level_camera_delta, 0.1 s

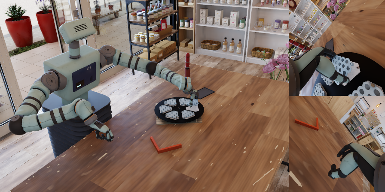R -248 860 1143, 0 100 0, 90 0 -44, 18, tips 14 18 91, 14 60 92, 5 36 62. L 243 939 1592, 1 100 2, -54 2 -84, 67, tips 12 2 105, 18 -76 105, 4 -79 105. Base. Camera 1007, -3 48 88, 100 7 0

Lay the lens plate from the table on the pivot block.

R500500500500500500501t500500500i500500500m500500500 L500503499502499504485t500496500i500502500m500500500 B500500500
